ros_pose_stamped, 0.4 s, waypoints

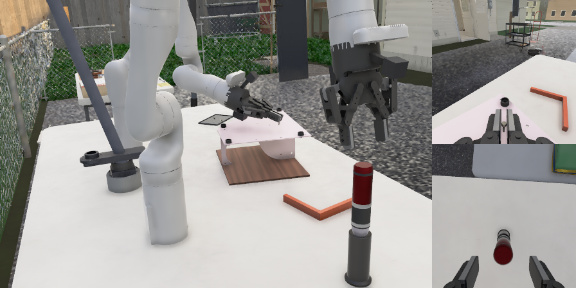R 351 -638 286, 2 -23 -97, -100 -6 0, 60. L 438 -106 179, 62 -71 -34, -76 -66 0, 6. Camera -79 -1207 510, 28 91 -32, 95 -31 -6
right_pose: {position: {x: 0.3510, y: -0.6382, z: 0.2855}, orientation: {x: 0.725, y: -0.679, z: 0.083, w: 0.077}}
right_gripper: {position: 0.0604}
left_pose: {position: {x: 0.4383, y: -0.1062, z: 0.1795}, orientation: {x: 0.745, y: -0.340, z: 0.522, w: 0.239}}
left_gripper: {position: 0.0061}

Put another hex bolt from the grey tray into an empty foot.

right_pose: {position: {x: 0.3509, y: -0.6383, z: 0.2855}, orientation: {x: 0.725, y: -0.679, z: 0.083, w: 0.077}}
left_pose: {position: {x: 0.4394, y: -0.1088, z: 0.1711}, orientation: {x: 0.745, y: -0.339, z: 0.522, w: 0.240}}
left_gripper: {position: 0.0050}
